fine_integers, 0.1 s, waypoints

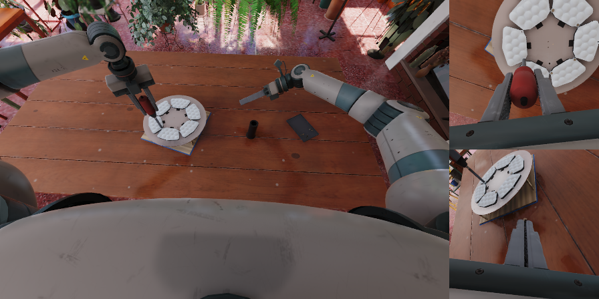R 655 -59 119, -8 85 -52, 71 -32 -63, 2. L 524 321 201, 0 0 -100, 49 -87 0, 36. Base. Camera 117 3 710, 43 2 -90, 5 -100 0
65455,-5868,11911,-19579,-8774,-3791,186,52383,32074,20129,30366,7976,6,3639,0,0,0

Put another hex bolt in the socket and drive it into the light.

66702,3520,10068,-13910,-13057,-9286,0,52380,32057,19970,30382,7970,36,20,0,-61,-3
